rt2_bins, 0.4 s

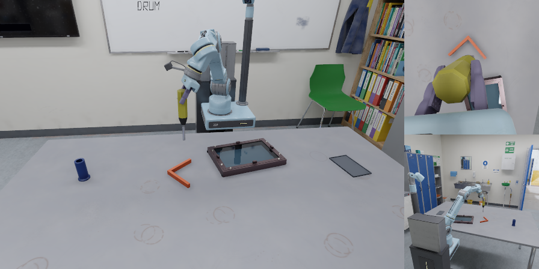R 652 -272 1091, 8 -48 -87, -99 -17 0, 34. Base. Camera 1552 -289 1414, -87 10 -48, 11 99 0

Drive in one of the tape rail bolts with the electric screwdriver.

0 98 179 95 128 128 117 169 128 128 128
